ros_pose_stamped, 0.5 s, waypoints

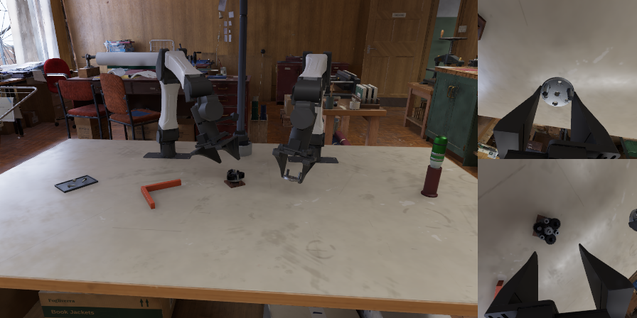R 341 -13 100, 7 34 -94, 43 84 34, 75. L 443 188 86, 21 -22 -95, 35 93 -14, 56. Camera 1361 104 476, -94 -8 -35, -8 100 0
right_pose: {position: {x: 0.3411, y: -0.0129, z: 0.1001}, orientation: {x: -0.226, y: -0.958, z: -0.176, w: 0.003}}
right_gripper: {position: 0.0750}
left_pose: {position: {x: 0.4428, y: 0.1884, z: 0.0861}, orientation: {x: 0.168, y: 0.973, z: -0.092, w: 0.125}}
left_gripper: {position: 0.0559}

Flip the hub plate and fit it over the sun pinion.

right_pose: {position: {x: 0.3390, y: -0.0316, z: 0.1349}, orientation: {x: -0.133, y: -0.894, z: -0.424, w: -0.057}}
left_pose: {position: {x: 0.4089, y: 0.1447, z: 0.1266}, orientation: {x: 0.321, y: 0.875, z: -0.197, w: 0.304}}
left_gripper: {position: 0.0459}
